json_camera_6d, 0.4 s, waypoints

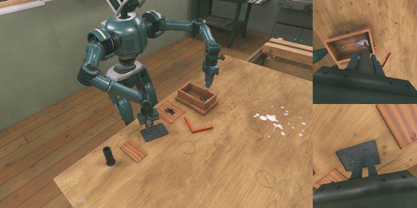R -38 141 1149, 7 76 65, -94 27 -22, 16. L 318 -139 1220, 4 76 65, 28 61 -74, 35. Base. Camera 905, -5 -76 -65
{"right": {"position": [-0.038, 0.141, 1.149], "rotation": [0.340, 0.596, -0.727, -0.938, 0.271, -0.217], "gripper": 0.016}, "left": {"position": [0.318, -0.139, 1.220], "rotation": [0.958, -0.216, 0.191, 0.285, 0.611, -0.738], "gripper": 0.035}, "base": [0.000, 0.000, 0.000]}

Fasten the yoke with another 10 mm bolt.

{"right": {"position": [-0.038, 0.157, 1.158], "rotation": [0.307, 0.603, -0.736, -0.950, 0.237, -0.202], "gripper": 0.016}, "left": {"position": [0.318, -0.140, 1.218], "rotation": [0.958, -0.216, 0.191, 0.285, 0.613, -0.737], "gripper": 0.000}, "base": [0.000, 0.000, 0.000]}
